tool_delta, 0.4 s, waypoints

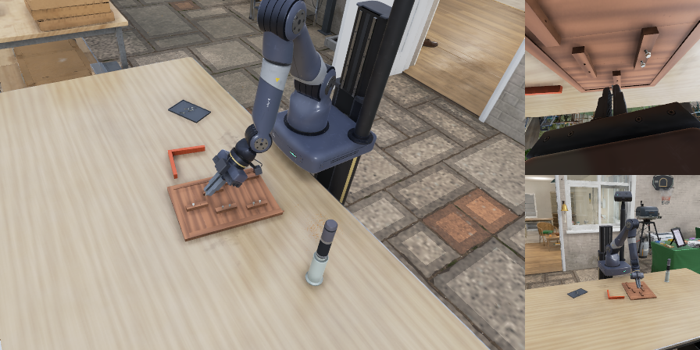R -94 822 806, -61 75 -26, 52 13 -84, 6. Base. Camera 1641, 6 68 73, 100 -8 0

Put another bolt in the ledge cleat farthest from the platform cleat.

R504503506499500498494 B500500500
